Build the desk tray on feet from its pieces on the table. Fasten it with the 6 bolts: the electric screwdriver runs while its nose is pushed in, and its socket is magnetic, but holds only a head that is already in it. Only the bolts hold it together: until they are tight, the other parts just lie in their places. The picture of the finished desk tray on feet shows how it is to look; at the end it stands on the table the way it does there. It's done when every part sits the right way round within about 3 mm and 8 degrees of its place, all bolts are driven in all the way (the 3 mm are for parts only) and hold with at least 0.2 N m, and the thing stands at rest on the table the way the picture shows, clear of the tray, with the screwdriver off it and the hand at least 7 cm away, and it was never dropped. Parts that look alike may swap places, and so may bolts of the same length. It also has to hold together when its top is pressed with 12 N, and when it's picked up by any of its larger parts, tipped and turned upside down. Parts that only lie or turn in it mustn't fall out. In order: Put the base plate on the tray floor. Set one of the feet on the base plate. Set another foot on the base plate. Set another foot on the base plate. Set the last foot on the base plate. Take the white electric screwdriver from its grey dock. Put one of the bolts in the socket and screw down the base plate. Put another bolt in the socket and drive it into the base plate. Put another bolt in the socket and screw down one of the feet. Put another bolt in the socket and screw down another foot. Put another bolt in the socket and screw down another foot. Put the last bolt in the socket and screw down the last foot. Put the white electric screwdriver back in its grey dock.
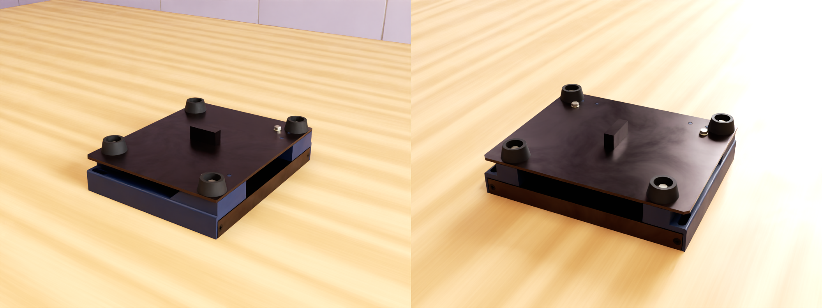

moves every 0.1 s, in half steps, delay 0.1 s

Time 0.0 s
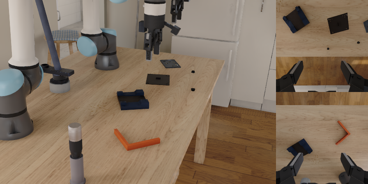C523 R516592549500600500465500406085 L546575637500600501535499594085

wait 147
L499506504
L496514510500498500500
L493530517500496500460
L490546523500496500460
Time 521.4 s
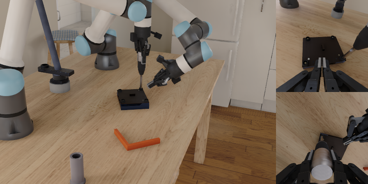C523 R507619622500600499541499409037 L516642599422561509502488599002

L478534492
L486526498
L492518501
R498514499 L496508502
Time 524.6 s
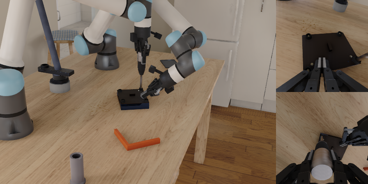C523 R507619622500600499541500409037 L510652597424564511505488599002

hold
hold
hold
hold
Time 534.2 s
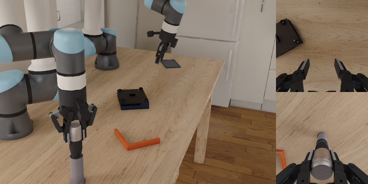C523 R458625458500600499413500451037 L529624642476596514533494594060

hold
hold
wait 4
R500498500500500500535
R500500497
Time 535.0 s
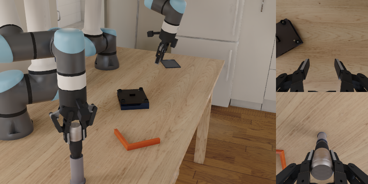C523 R458625458500600499413500451037 L529624642476596514533494594060

hold
hold
hold
R502494501
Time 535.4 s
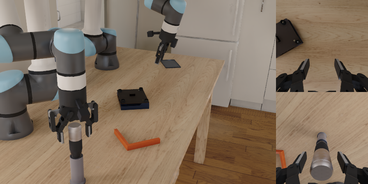C523 R458625457500600499413500451073 L529624642476596514533494594060

R500482503
R500462500
R500444497
R501434498
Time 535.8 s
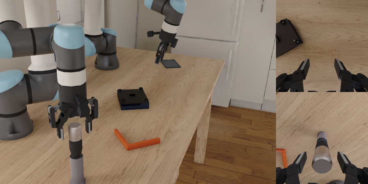C523 R458621457500600499413500451073 L529624642476596514533494594060

R503430500
R501440498
R500460500
R500478500
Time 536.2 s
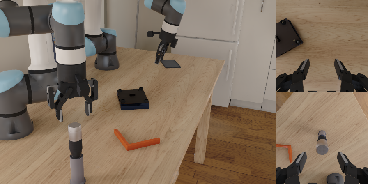C523 R459606457500600499413500451073 L529624642476596514533494594060

hold
hold
hold
hold
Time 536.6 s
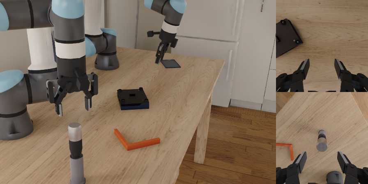C523 R459604457500600499413500451073 L529624642476596514533494594060

hold
hold
hold
hold
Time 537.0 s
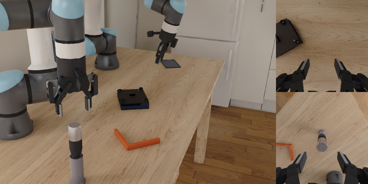C523 R459604457500600499413500451073 L529624642476596514533494594060

hold
hold
hold
hold
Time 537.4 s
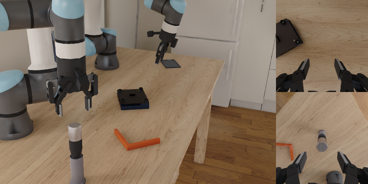C523 R459604457500600499413500451073 L529624642476596514533494594060

done
